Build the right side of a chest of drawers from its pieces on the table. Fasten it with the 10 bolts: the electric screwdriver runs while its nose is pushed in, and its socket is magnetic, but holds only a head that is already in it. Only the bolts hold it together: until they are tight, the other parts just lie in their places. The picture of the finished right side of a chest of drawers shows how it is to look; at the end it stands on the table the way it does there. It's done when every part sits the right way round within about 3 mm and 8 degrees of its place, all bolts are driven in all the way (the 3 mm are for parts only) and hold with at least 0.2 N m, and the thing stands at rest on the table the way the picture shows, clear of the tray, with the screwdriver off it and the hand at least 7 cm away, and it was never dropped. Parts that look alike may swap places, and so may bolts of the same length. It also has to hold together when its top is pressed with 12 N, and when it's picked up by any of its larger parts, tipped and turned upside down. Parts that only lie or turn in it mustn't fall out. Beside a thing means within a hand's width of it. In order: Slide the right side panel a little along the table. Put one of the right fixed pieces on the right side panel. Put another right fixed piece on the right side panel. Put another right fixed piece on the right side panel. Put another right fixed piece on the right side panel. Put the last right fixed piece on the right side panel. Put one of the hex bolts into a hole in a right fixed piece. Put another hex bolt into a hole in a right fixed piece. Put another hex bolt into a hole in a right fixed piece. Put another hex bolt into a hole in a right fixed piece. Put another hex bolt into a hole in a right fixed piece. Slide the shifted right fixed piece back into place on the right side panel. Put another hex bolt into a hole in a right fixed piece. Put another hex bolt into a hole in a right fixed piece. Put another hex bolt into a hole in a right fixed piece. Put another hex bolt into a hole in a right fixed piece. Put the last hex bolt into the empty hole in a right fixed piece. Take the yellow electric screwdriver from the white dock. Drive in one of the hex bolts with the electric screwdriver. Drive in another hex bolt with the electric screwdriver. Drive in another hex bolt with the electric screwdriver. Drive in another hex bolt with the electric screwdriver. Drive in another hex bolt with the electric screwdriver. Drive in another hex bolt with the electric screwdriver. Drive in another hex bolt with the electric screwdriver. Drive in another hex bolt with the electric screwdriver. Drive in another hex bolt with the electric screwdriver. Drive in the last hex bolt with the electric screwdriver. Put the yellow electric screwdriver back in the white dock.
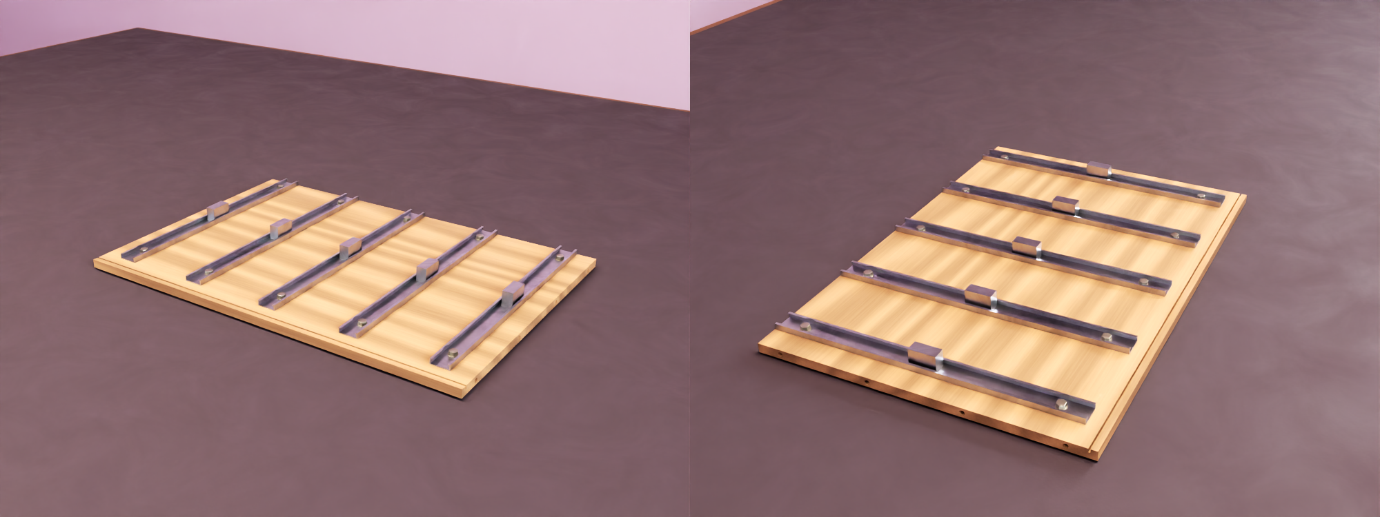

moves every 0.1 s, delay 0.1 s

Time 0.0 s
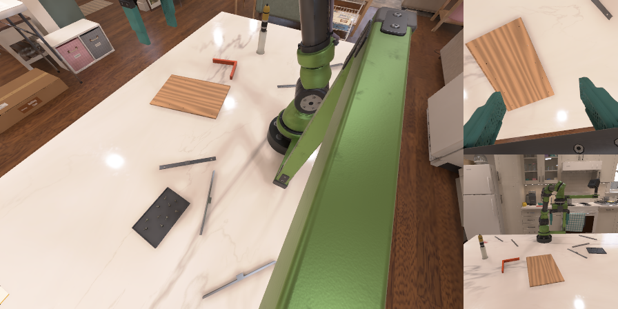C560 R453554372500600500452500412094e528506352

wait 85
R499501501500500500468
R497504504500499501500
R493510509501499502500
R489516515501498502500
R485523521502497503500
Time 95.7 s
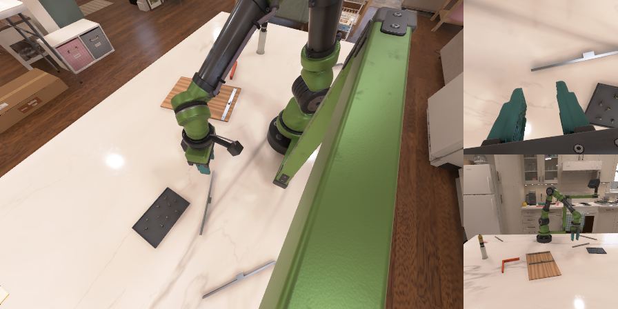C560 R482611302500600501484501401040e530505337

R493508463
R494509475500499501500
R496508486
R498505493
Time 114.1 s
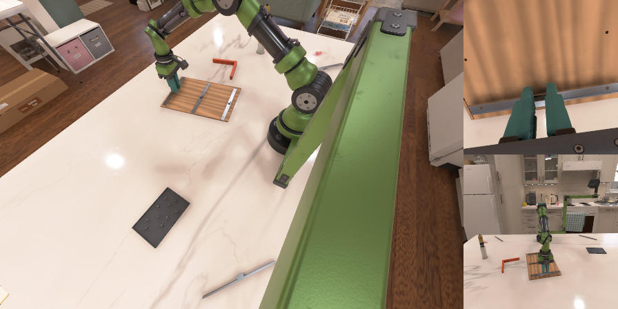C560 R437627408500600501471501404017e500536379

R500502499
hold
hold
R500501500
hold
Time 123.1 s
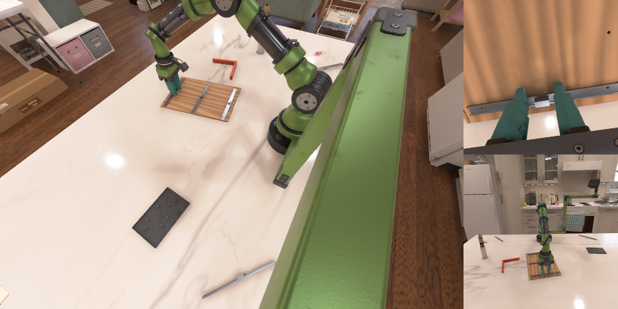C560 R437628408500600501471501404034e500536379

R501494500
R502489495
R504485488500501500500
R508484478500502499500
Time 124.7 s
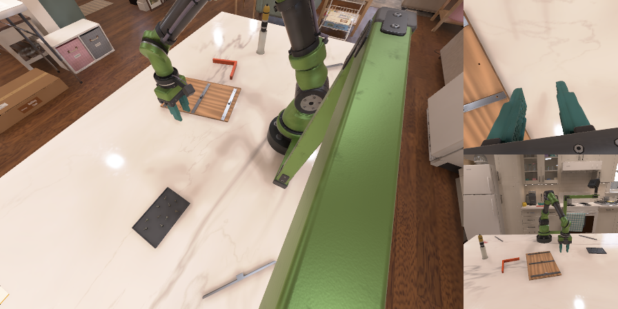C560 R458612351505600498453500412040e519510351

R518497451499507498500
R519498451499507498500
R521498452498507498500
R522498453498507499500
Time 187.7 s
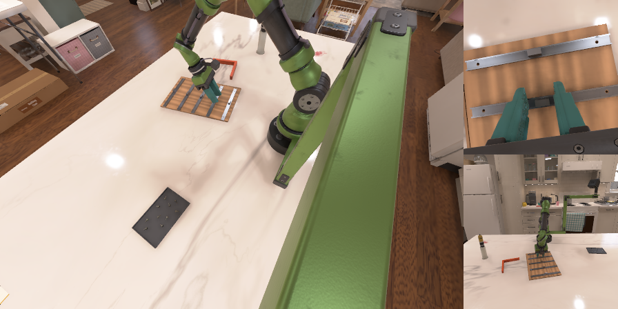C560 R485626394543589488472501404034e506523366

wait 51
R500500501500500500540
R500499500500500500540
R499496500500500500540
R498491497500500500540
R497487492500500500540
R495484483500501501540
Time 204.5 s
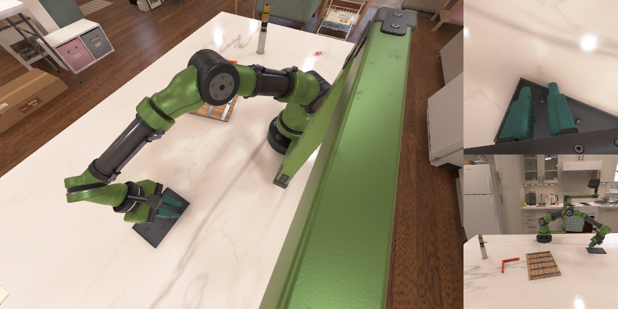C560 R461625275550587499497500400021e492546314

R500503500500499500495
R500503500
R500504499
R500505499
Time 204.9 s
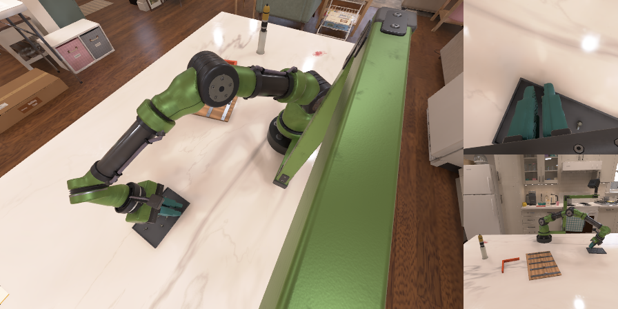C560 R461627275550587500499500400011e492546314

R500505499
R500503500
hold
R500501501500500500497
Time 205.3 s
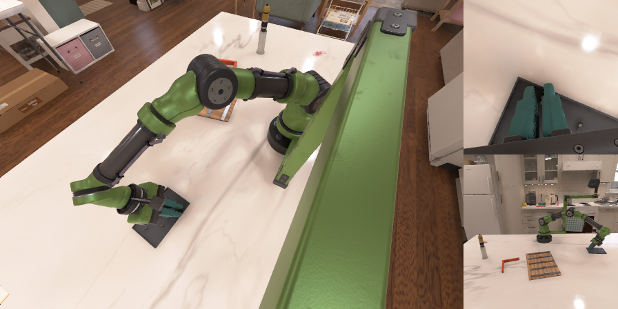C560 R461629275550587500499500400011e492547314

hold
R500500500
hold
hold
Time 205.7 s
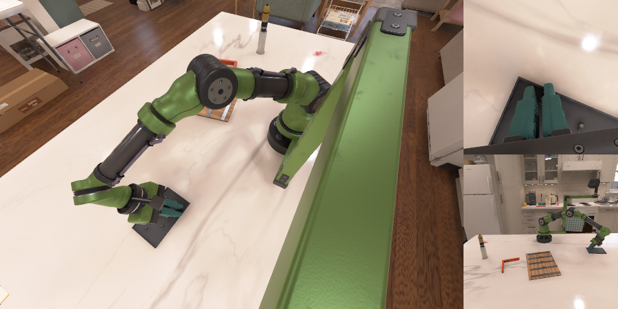C560 R461629275550587499499500400011e492547314

R500500500500500500497
hold
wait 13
R500499500
R500497500
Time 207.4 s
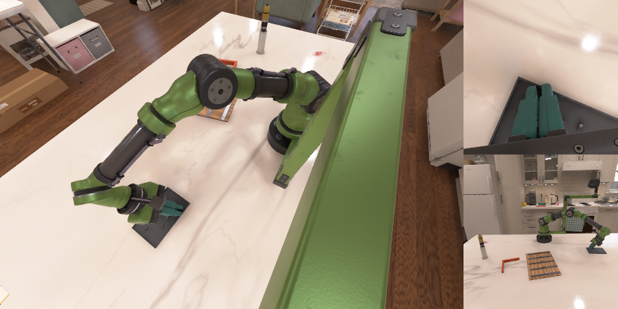C560 R461629275550587499499500400006e492547314

R500494501
R500489505500499500500
R501484511500497501500
R502483520500494503500
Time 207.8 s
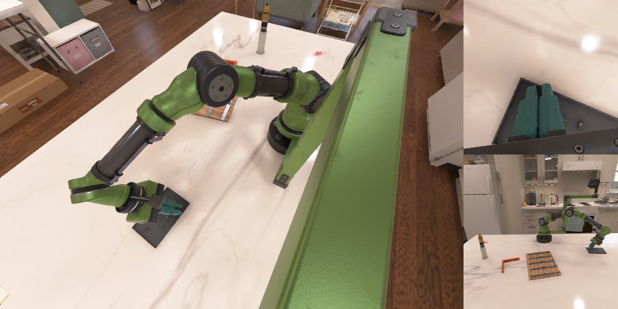C560 R461626276550587500499500400006e492546315

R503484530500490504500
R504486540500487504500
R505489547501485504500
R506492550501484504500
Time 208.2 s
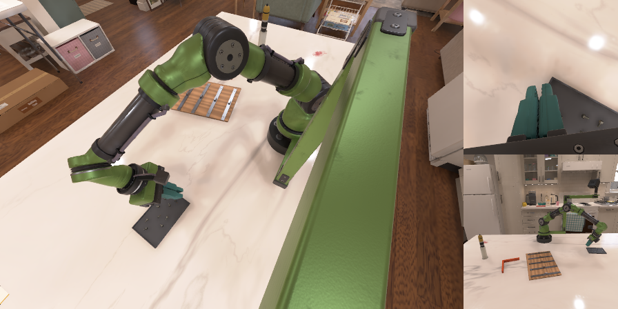C560 R462619290544590507515500401006e498531323

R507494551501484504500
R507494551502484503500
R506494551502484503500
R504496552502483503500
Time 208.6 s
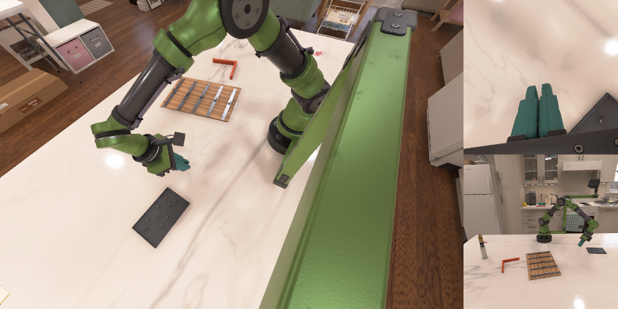C560 R465616309537591517535503406006e503523329

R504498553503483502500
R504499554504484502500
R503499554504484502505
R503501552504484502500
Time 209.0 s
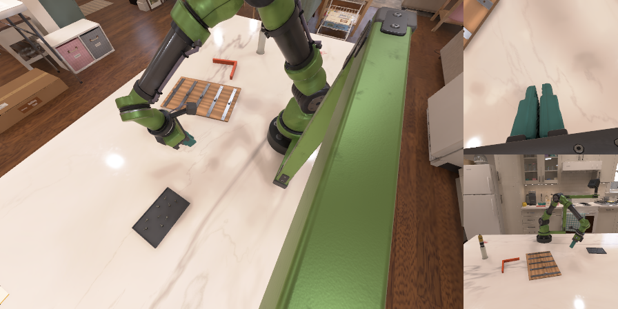C560 R467615332528592528556508418007e510516336

R504502551504484502500
R505503551505484503505
R505505551506485503500
R505508550507485503500
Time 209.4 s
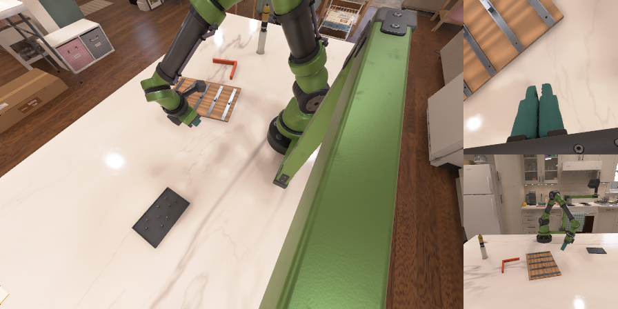C560 R469616354517591539574515434006e515512342

R505509548507485503500
R505509545507486503500
R505509542506487503500
R504511535505490503500
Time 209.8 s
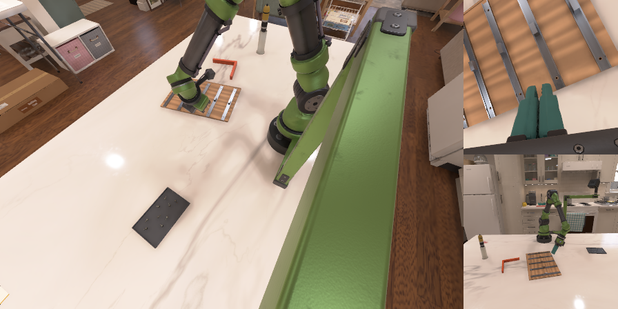C560 R471620377502586551586524456006e518510346

R503512527504493503500
R502512515503496502500
R502509506
R500505501
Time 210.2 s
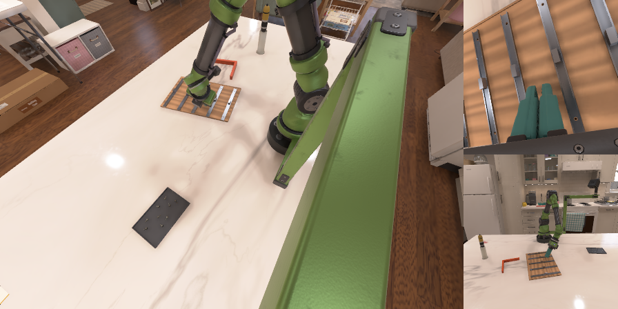C560 R472625386494584554589529465006e516511347

R500503500
R499501500
hold
hold
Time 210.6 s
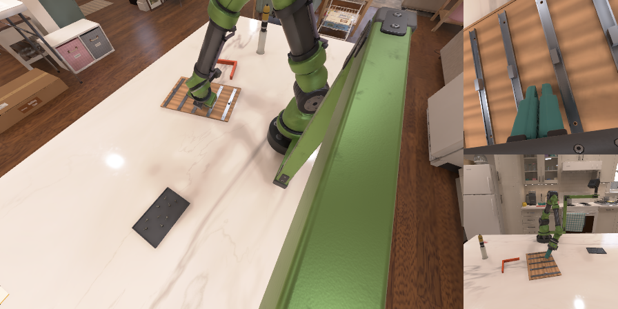C560 R472626387494583555589529465006e515512346

hold
hold
R500500500500500500514
R500500500500500500505
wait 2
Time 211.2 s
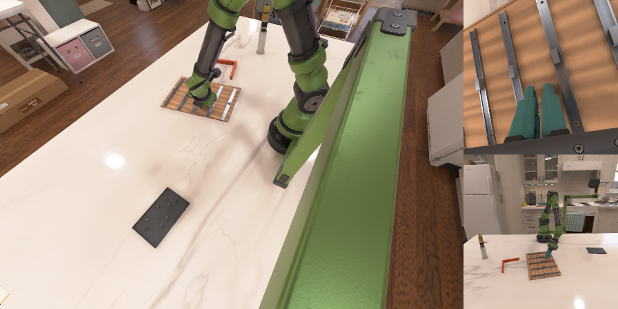C560 R472626387494583555589529465020e515512346

hold
hold
R500500500500500499500
R500500500501500497500
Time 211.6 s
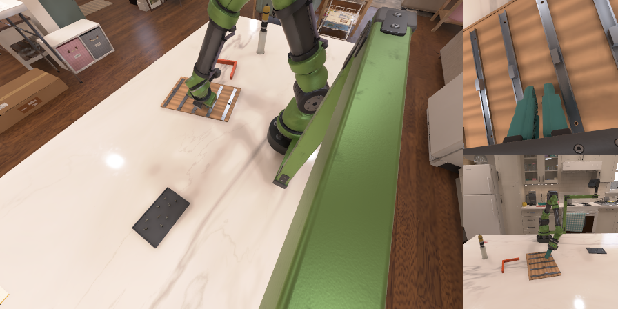C560 R472626387494583555589529465011e515512346

R500500500502500495500
R500500499503499491500
R499499498505498487500
R499498497507498483500
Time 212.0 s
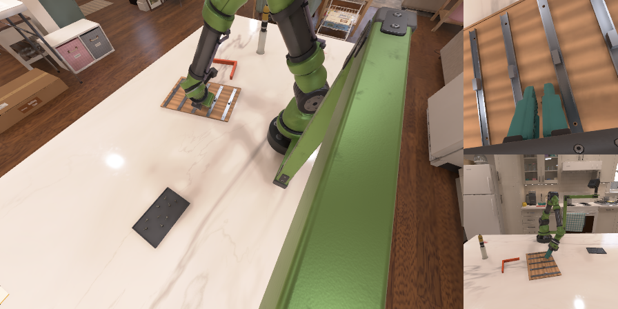C560 R472626386502582558592521467011e513513346

R499498497510498482511
R498498496513498484500
R498497496516499487500
R498498496519500489500
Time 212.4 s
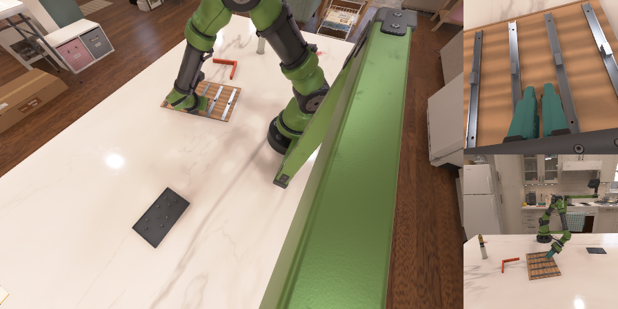C560 R471625385519569570596503471016e504520342

R498499496521500492500
R499500496521500494500
R499500496519499494500e484528478
R499500498515500495500
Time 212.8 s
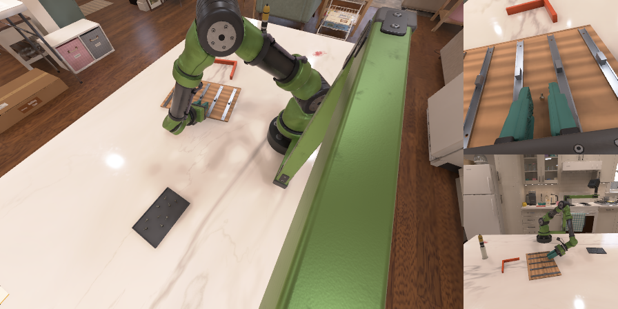C560 R471625383526543587596500471022e495532330

R499500500511500497500
R500500500507500498500
R500500500504500499500
hold
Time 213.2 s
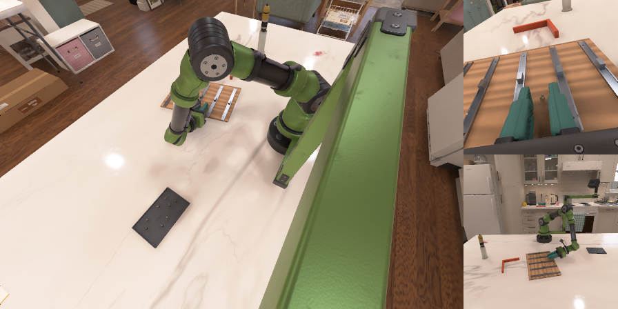C560 R471625383527528592596500471022e491540325

R500500500501500500500
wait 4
R500501500
R500501501499500500500
R500502501
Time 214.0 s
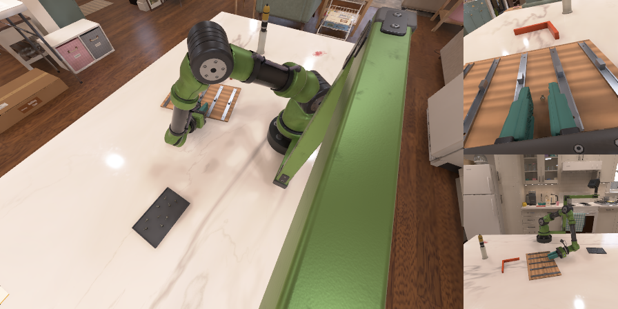C560 R470625382527527592596501472022e491541324

R501502501498500500500
R500503500
R500503499498500501500
hold
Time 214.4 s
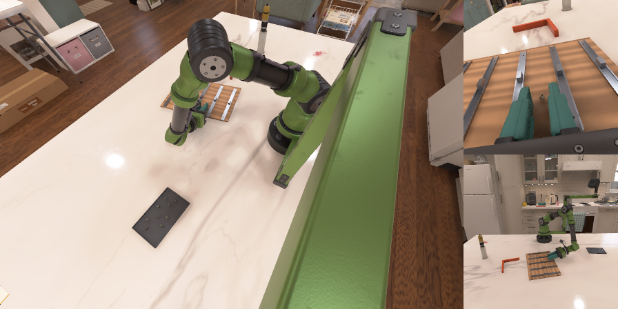C560 R471626383527529592596500471022e491541325

R500501500
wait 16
R500501500500500500493
hold
hold
R500500502501500500500
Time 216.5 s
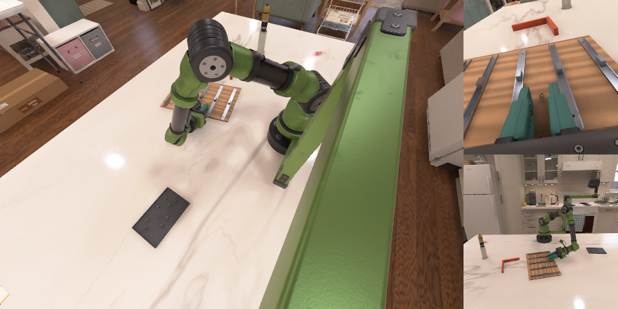C560 R471626383527530591596500471022e491541325

R501499503502500499500
R501499504502500499500
R501499504
R501500503501500500500
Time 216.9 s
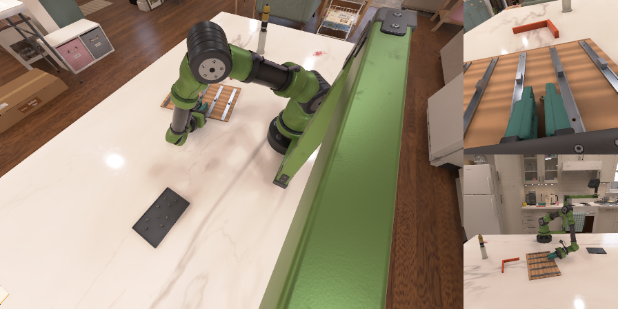C560 R471626384528528592596500471015e490541325

hold
hold
R500500500
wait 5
R500500500500500500493
hold
hold
hold
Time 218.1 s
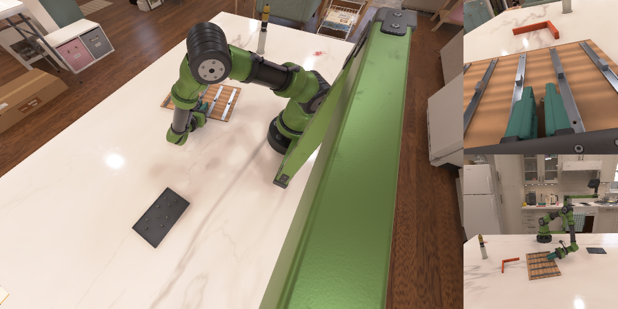C560 R471626385528527592596500471015e490542325

hold
R500500500500500500497
hold
hold
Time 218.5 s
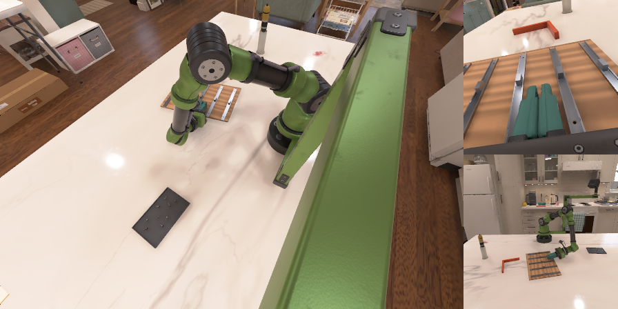C560 R471626385528527592596500471005e490542325

hold
R500500500500500500497
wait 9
R500498500
R500495500
R500490500499500500500
R500486500497499501500
R499485500492499502500
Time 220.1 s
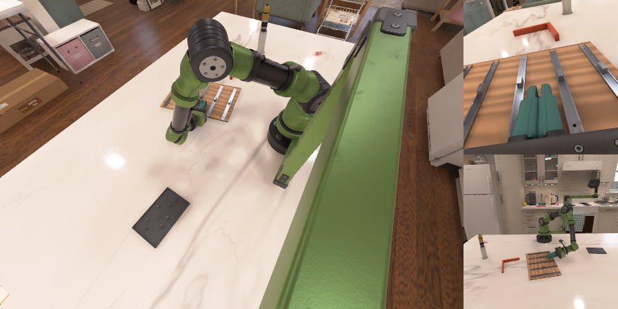C560 R471623385527528592596500471005e493538326

R499487499488498504500
R499492499483497505500
R499496499478495505500
R499498500476493505500
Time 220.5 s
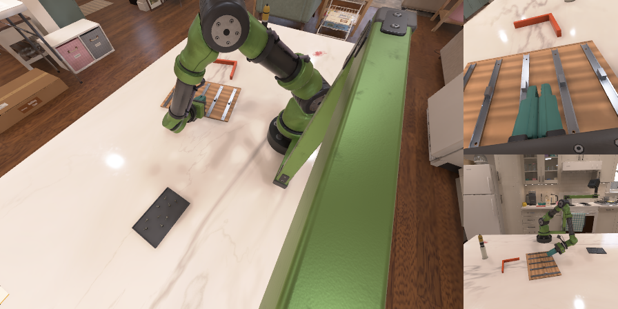C560 R471619384523544587597501474005e499528331

R499498499475491505500
R498499499475489504500
R498500498475487503500
R498500498476485502500
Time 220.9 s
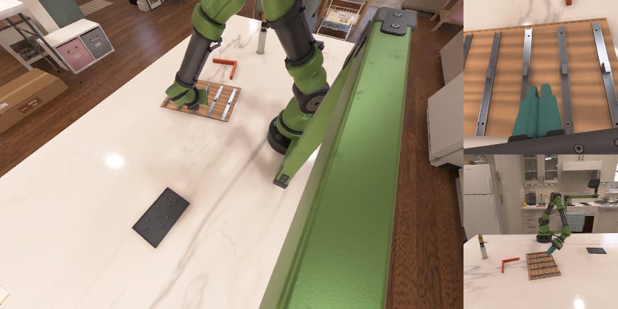C560 R470618384509573567599500487005e512514343

R497500498477482500500
R496501498478478498500
R495502497479475497500
R495502497482472495500
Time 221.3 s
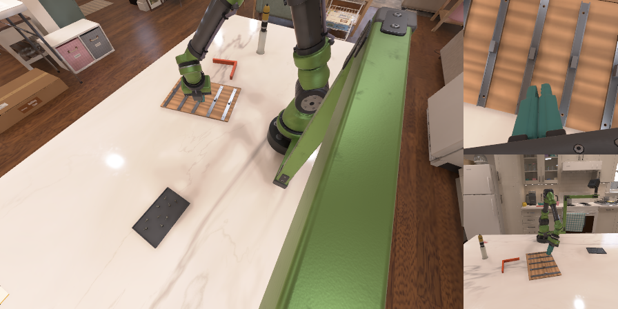C560 R469618384495592539599500514005e523508353

R495502496484469494500
R495502495486465493500
R494502494489462492500
R494503492492461493500
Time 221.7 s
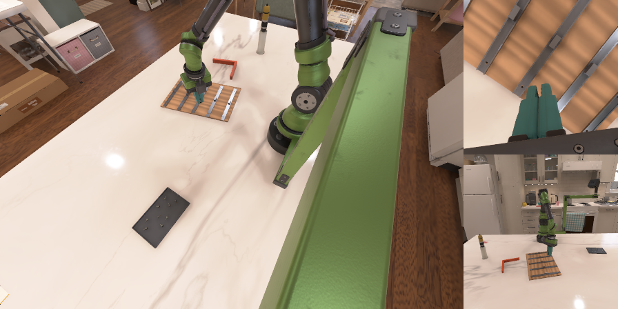C560 R467619382492599510579500561005e526509366

R495504491495462494500
R497506493497467496500e497509520
R499507496499474497500e501512528
R499506498499484499500e503511527
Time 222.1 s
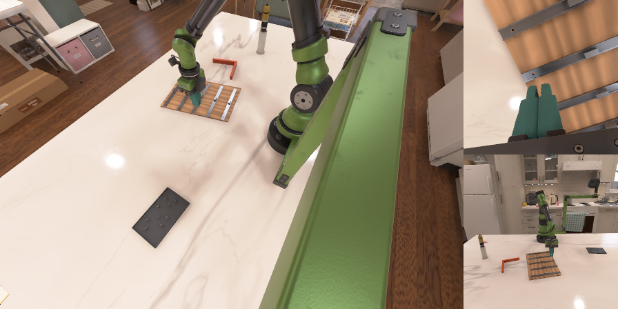C560 R465621379498600501543500590005e525512372

R498505499500492500500
R499504499e499504507
hold
hold
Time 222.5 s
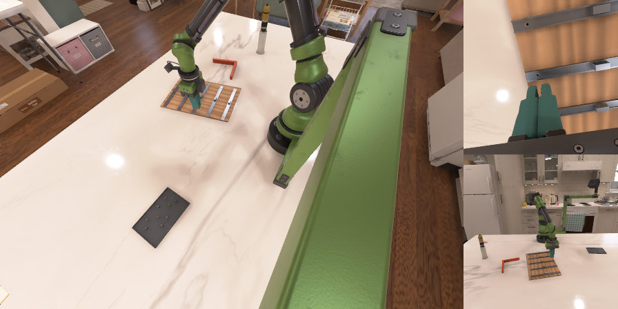C560 R464623378499600501528500596005e525516380

hold
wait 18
R499501500
R496502501
R493503502
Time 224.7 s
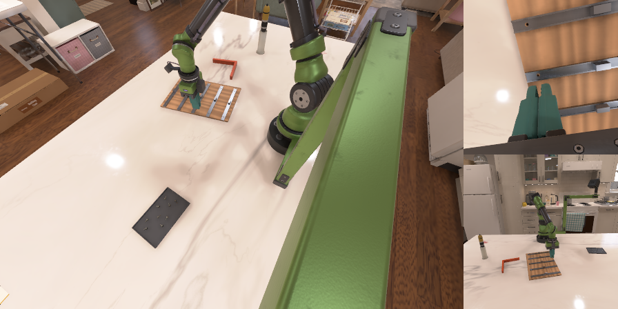C560 R464623378499600501529500596005e525516380

R489504503
R487505504
R490506504
R493506503
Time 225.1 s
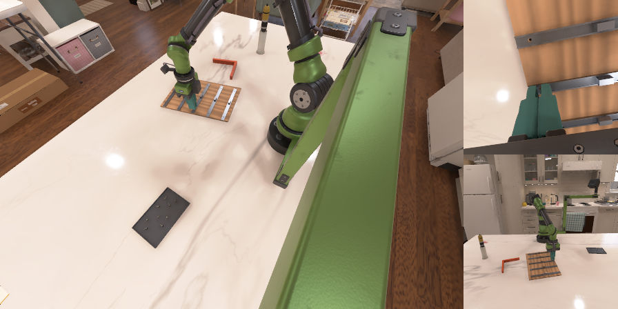C560 R459625380499600501529500596005e521519381

R497505501
R499503500
R500502499
hold
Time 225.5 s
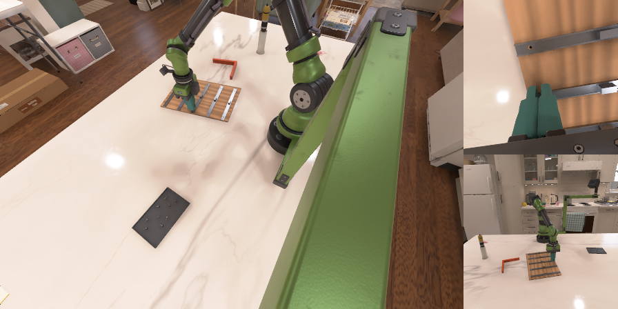C560 R458627380499600501529500596005e520521382

R500501500
hold
R499501501
hold
R500502501
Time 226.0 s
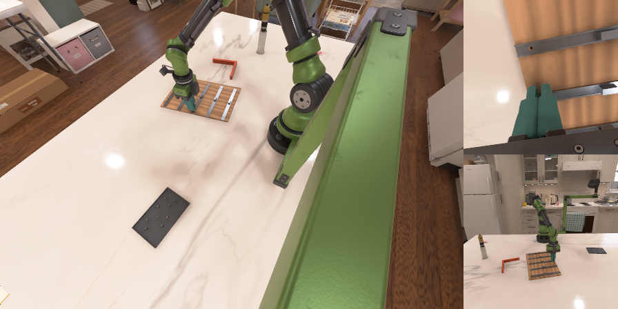C560 R458627380499600501529500596005e519521382

hold
hold
R500501499
hold
R500502500
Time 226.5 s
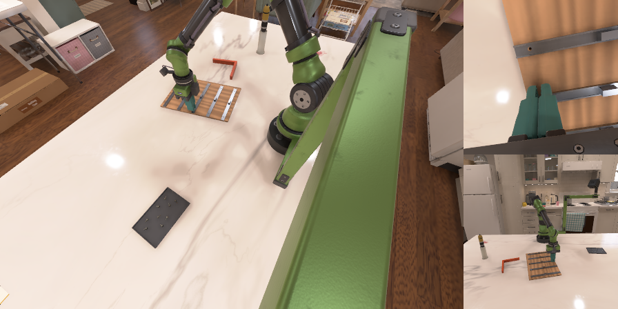C560 R458628380499600501529500596005e519521383

hold
R500502500
hold
hold
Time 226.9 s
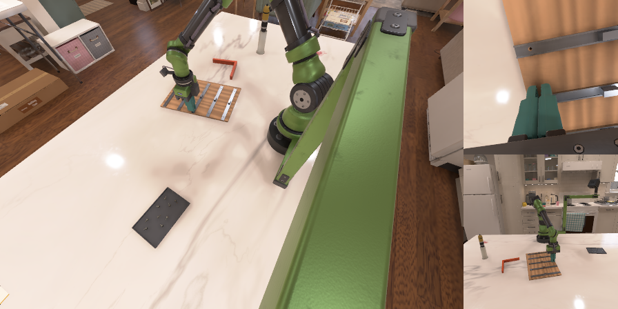C560 R458628380499600501529500596005e519521383

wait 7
R501501500
hold
hold
R499502499
hold
